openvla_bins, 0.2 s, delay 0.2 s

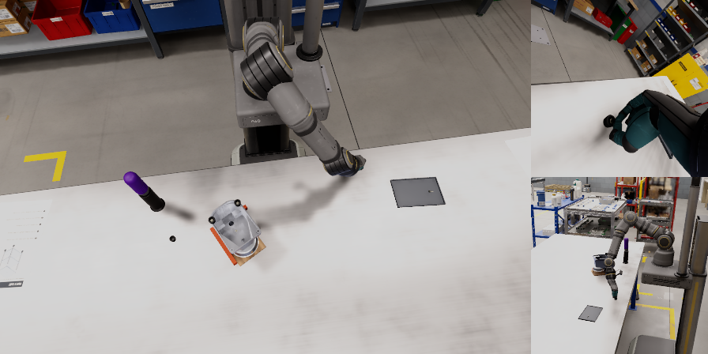R 281 -15 962, 4 46 89, 85 -48 21, 0, tips 15 34 90, 16 43 92, 5 37 62. Base. Camera 870, -4 -46 -89

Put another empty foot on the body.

130 127 123 128 128 128 2 128 130 126 129 127 127 128 128 126 128 128 128
